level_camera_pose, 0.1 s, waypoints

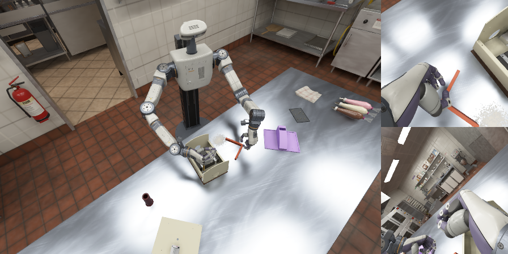R 77 864 568, 96 -2 29, 28 -7 -96, 0, tips 18 31 122, 22 43 123, 5 41 122, -10 39 75, -21 37 73. L 267 986 702, -45 86 23, -33 -40 86, 4, tips 18 -33 107, 18 -61 108, 6 -43 74, -10 -40 66, -21 -39 59. Base. Camera 1075, -5 75 66, 100 7 0
R519716392596498529528493404000t500500500i500500500m500500500r500500500l500500500 L567746426455586523467460586004t500500500i500500500m500500500r500500500l500500500 B500500500

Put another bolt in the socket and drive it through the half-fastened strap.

R519717392596498529528493404000t501505499i499498499r500502491l500502485 L567746426452585522463457582004i500501500l499500500
